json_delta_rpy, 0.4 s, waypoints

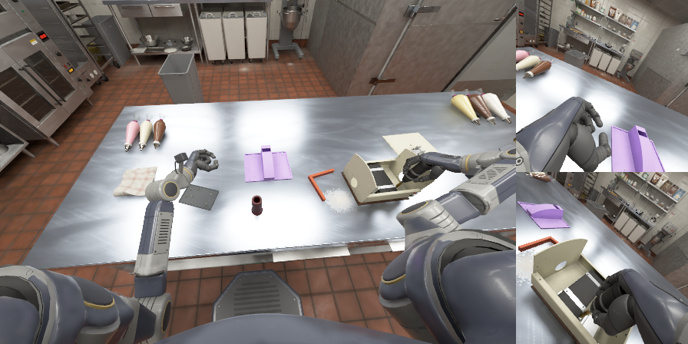R 437 -614 143, 3 11 -99, 94 34 7, 25, tips 15 29 123, 23 67 125, 6 71 124, -10 43 56, -21 42 51. L 553 119 164, 37 -79 -49, -91 -42 0, 3, tips 18 -34 106, 18 -60 108, 6 -44 74, -10 -41 65, -21 -39 60. Base. Camera 107 -8 673, 59 -4 -80, -7 -100 0

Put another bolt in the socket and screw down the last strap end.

{"right": {"position": {"x": 0.2, "y": 0.8, "z": -6.8}, "rotation": {"roll": -0.2, "pitch": 0.1, "yaw": 0.0}, "grip": 0.11, "thumb": {"thumb_x": 2.2, "thumb_y": 29.6, "thumb_z": -11.9}, "index": {"index_x": -1.6, "index_y": -11.1, "index_z": -3.0}, "middle": {"middle_x": 0.1, "middle_y": -18.0, "middle_z": -7.9}, "ring": {"ring_x": -0.9, "ring_y": -0.4, "ring_z": 0.4}, "little": {"little_x": 0.6, "little_y": -0.7, "little_z": 0.3}}, "left": {"position": {"x": -0.1, "y": 0.3, "z": 0.1}, "rotation": {"roll": -0.1, "pitch": 0.0, "yaw": 0.0}, "thumb": {"thumb_x": 0.0, "thumb_y": 0.1, "thumb_z": 0.0}, "index": {"index_x": 0.3, "index_y": 0.6, "index_z": -0.4}, "middle": {"middle_x": 0.0, "middle_y": -0.1, "middle_z": 0.1}, "ring": {"ring_x": 0.0, "ring_y": 0.0, "ring_z": -0.1}, "little": {"little_x": 0.3, "little_y": 0.0, "little_z": 0.0}}}
